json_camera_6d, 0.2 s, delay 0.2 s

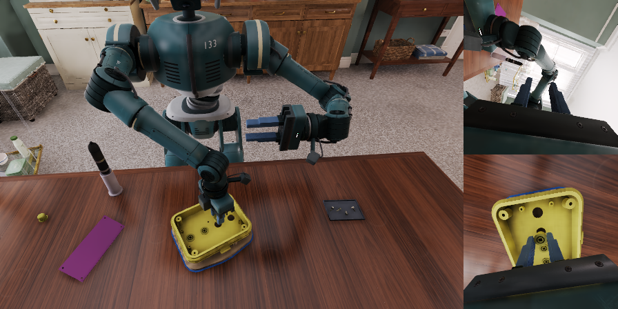R -42 180 726, 1 73 68, 55 57 -61, 25. L 46 -57 593, -100 6 -4, -1 -65 -76, 35. Base. Camera 1462, 0 -73 -68
{"right": {"position": [-0.042, 0.180, 0.726], "rotation": [0.832, -0.384, 0.400, 0.554, 0.567, -0.610], "gripper": 0.025}, "left": {"position": [0.046, -0.057, 0.593], "rotation": [0.075, 0.754, -0.653, -0.007, -0.654, -0.756], "gripper": 0.035}, "base": [0.000, 0.000, 0.000]}

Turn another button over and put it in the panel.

{"right": {"position": [-0.042, 0.184, 0.730], "rotation": [0.832, -0.384, 0.400, 0.554, 0.567, -0.609], "gripper": 0.019}, "left": {"position": [0.046, -0.057, 0.593], "rotation": [0.076, 0.753, -0.654, -0.005, -0.655, -0.755], "gripper": 0.035}, "base": [0.000, 0.000, 0.000]}
